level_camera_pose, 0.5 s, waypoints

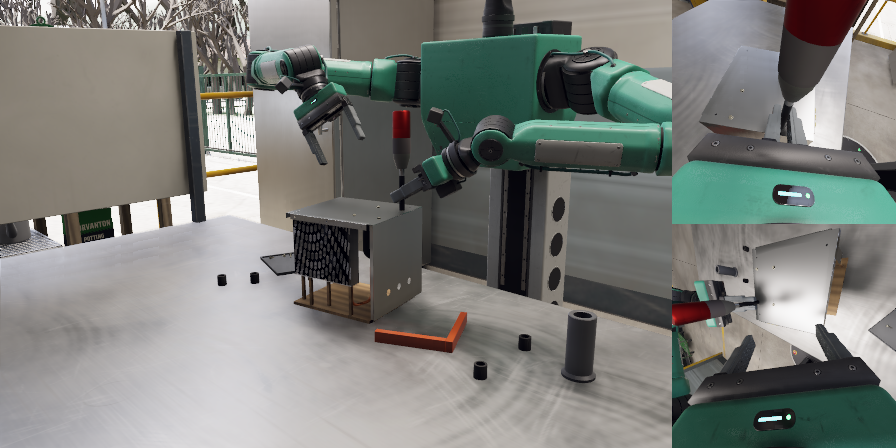R 5 140 1248, 38 81 -44, -78 54 32, 90. L 116 222 1129, -72 52 45, 56 5 83, 10. Camera 438, -1 24 97, 100 3 0
R501535562538581456422554532090 L529555532428552545556505583010

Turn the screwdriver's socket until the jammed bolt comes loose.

L529556532431553549560504580024
